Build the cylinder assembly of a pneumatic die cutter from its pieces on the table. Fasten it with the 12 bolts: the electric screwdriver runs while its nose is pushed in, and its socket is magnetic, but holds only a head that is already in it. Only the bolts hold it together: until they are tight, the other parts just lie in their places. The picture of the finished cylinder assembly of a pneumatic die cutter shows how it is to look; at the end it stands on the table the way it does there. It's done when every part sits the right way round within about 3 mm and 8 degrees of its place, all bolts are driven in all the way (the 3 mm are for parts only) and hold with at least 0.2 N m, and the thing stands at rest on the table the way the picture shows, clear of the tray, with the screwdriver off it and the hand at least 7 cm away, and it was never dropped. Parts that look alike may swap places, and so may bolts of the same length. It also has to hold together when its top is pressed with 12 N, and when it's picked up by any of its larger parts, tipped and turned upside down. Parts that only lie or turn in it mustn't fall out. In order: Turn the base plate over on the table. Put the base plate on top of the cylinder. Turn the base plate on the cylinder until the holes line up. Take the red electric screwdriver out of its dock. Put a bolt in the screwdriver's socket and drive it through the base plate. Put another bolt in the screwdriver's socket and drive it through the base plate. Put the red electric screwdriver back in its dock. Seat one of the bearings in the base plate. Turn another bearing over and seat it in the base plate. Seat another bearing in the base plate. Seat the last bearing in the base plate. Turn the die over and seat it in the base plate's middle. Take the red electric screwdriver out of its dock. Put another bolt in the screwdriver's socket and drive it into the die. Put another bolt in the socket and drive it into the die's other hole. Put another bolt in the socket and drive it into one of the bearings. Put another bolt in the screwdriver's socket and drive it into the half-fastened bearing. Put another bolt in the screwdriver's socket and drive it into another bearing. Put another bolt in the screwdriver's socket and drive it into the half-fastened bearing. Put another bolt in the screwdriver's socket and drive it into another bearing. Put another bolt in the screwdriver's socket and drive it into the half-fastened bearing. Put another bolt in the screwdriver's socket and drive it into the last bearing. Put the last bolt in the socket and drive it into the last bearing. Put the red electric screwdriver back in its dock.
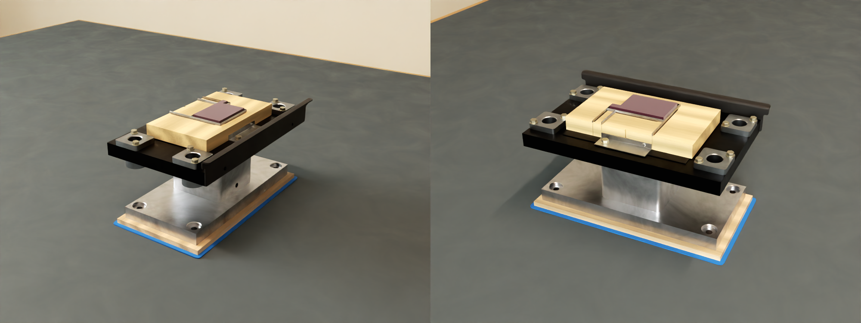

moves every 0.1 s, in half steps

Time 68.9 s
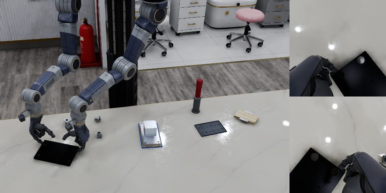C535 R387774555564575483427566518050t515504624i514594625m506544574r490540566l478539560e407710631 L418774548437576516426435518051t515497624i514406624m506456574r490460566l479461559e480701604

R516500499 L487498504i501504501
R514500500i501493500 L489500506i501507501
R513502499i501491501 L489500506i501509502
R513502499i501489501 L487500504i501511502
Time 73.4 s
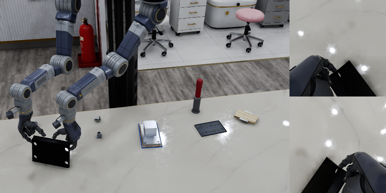C535 R383754535561577484425563519050t515504624i515594624m506544574r490540566l478539560e402702613 L413756529440578516424438517050t515497624i513407624m506456574r490460566l479461559e471687589

R520488463 L470484473
R523486472i503464498 L473482484i505533498
R528484489 L480480503
R538484507 L489478520
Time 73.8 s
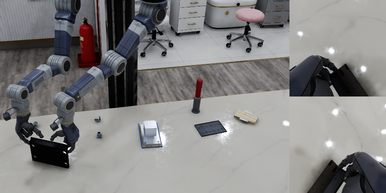C535 R382752531562577485425563519050t515504624i515594624m506544574r490540566l478539560e401699608 L413754525439578516424437517050t515497624i516406625m506456574r490460566l479461559e469682584

R549488524 L500482534i502534498
R558492535 L511484542
R564496541 L517488548
R564498541 L521490550i501535498
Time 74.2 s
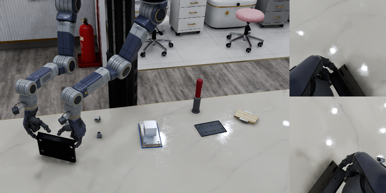C535 R390751540561577484425563519050t515504624i515594625m506544574r490540566l478539560e404704616 L420752532439578515424437517051t515497624i517406625m506456574r490460566l479461559e474693594

R564500541 L521490550
R565502540i503464497 L520492548
R565500540 L518492550
R565496540 L520492551
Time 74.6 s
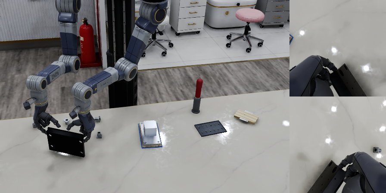C535 R398751549561577484425563519050t515504624i515593625m506544574r490540566l478539560e408708626 L429752541439578515424437517051t515497624i516405625m506456574r490460566l479461559e482701603

R565496540 L517490554500502508500
R565498540 L515492552i502536498
R566498541 L514492551
R566498541 L514494551
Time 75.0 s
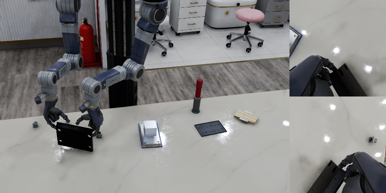C535 R407751559561577484425563519050t515504624i516593625m506544574r490540566l478539560e410711636 L437752551439578514424437517051t515497624i515404625m506456574r490460566l479461559e490707612

R561500535 L513494547
R555502527 L508498540i502537497
R545506517i502465497 L497502528i502538497
R535510507 L489506517
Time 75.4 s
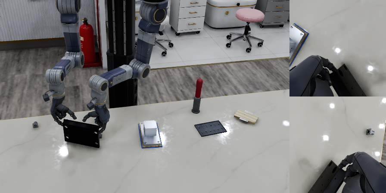C535 R413752565561578484425563519050t515504624i515593625m506544574r490540566l478539560e411712644 L443753557439578515424437517051t515497624i514405624m506456574r490460566l479461559e497710618

R527508493 L480506503
R523508480 L475506491
R516506468 L469504480
R514506458 L468504470
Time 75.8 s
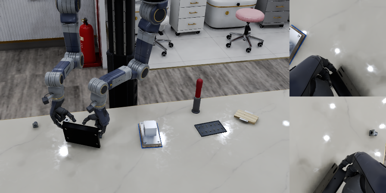C535 R412754561561577485425563519050t515504624i515593625m506544574r490540566l478539560e411711641 L443755553439578515424437517050t515497624i513407624m506456574r490460566l479461559e496709616

R513508453 L466508466
R513512451 L466512466i505534498
R514516455 L465514467
R516520459 L465516467i504533498
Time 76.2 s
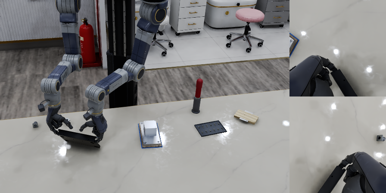C535 R410758552561577485425563519050t515504624i515593625m506544574r490540566l478539560e411710633 L440758544439578515424437517050t515497624i516408625m506456574r490460566l479461559e491707610

R517522460 L466520472
R518524462 L469524474
R520528466 L470528476
R520530469 L470532479
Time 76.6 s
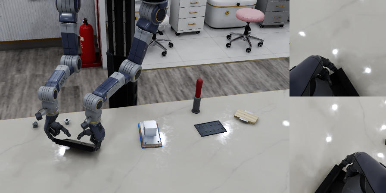C535 R408764545562577485425563519050t515504624i515594625m506544574r490540566l478539560e410709626 L438765537439578515424437517050t515497624i516407625m506456574r490460566l479461559e487704605

R520532472 L472532483i501533498
R521530476 L472528489
R523526480 L473522496
R523520486496500493500i502465498 L475520500
